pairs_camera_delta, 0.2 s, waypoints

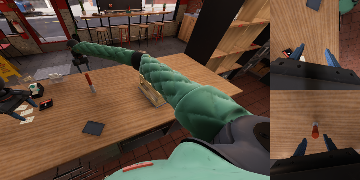R -436 -168 839, 0 69 72, -85 38 -36, 56. L -571 118 520, 0 69 72, -7 72 -69, 70. Base. Head -21 46. Camera 1524, 1 -69 -72

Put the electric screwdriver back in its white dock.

R: position x=+0 y=-7 z=-7 rotation rx=-0.1 ry=+0.1 rz=-0.1 | L: position x=+0 y=+0 z=+0 | base forward=+0 left=+0 turn_left=+0.0
